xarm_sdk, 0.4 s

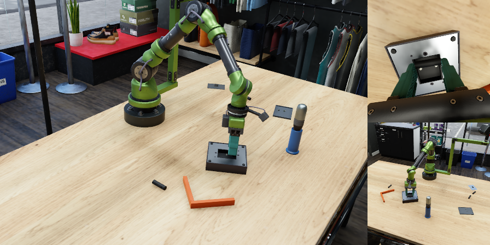R 442 -42 59, 4 -8 -100, 50 -86 9, 48. Camera 931 -1024 732, -51 72 -48, 80 60 5
arm.set_servo_cartesian([441.9, -41.6, 58.7, 174.8, 0.2, 30.2])
arm.set_gripper_position(430)

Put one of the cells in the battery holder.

arm.set_servo_cartesian([441.6, -39.9, 52.7, 176.1, 0.1, 30.2])
arm.set_gripper_position(340)
